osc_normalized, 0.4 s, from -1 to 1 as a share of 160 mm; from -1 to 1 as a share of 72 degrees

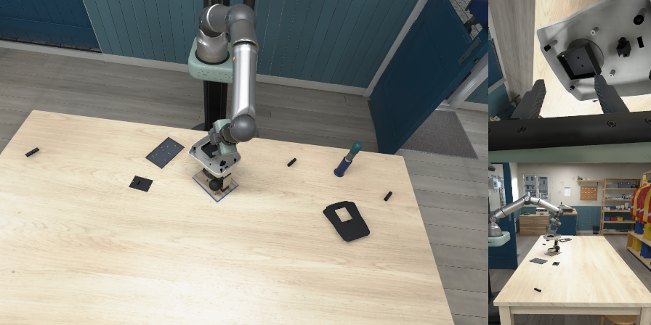R 605 81 1011, -37 -42 -83, 80 31 -52, 64. Base. Camera 1219 159 1788, -57 4 -82, -7 99 9

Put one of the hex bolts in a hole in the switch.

[-0.033, -0.020, -0.048, -0.230, -0.153, -0.355, -0.16, 0.000, 0.000, 0.000]
